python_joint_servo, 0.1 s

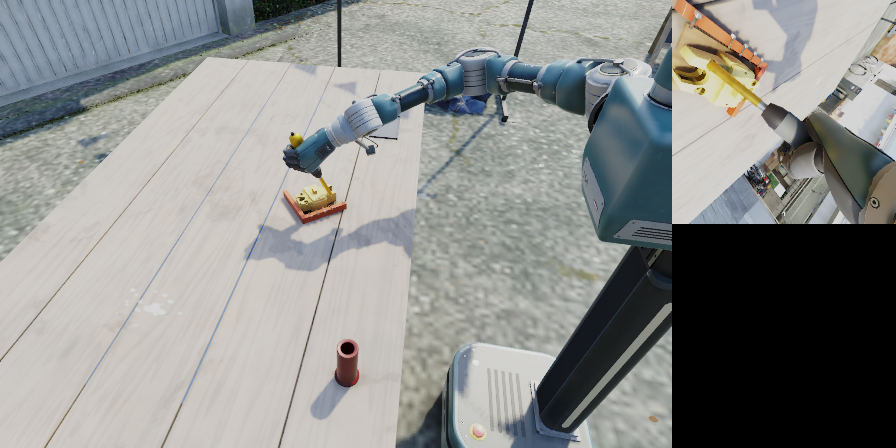R joints 70 48 -83 89 34 -35 -48, 727 -199 911, 86 -39 -32, 23 86 -45, 0, tips 13 46 122, 17 53 124, 6 40 74, -10 39 71, -23 37 69. Torso joints 663. Base. Camera 423 677 1538, 15 -71 -69, -98 -20 -1
arm.servo_j([1.228, 0.829, -1.452, 1.553, 0.586, -0.607, -0.845])
arm.gripper.move(0.000)
arm.move_thumb(0.013, 0.046, 0.122)
arm.move_index(0.017, 0.053, 0.124)
arm.move_middle(0.006, 0.040, 0.074)
arm.move_ring(-0.010, 0.039, 0.071)
arm.move_little(-0.023, 0.037, 0.069)
torso.move(0.663)
base.move(0.000, 0.000, 0.000)

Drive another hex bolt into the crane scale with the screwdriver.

arm.servo_j([1.087, 0.907, -1.336, 1.640, 0.342, -0.517, -0.685])
arm.move_thumb(0.019, 0.073, 0.107)
arm.move_index(0.023, 0.025, 0.108)
arm.move_middle(0.007, 0.041, 0.070)
arm.move_ring(-0.010, 0.040, 0.067)
arm.move_little(-0.021, 0.039, 0.060)
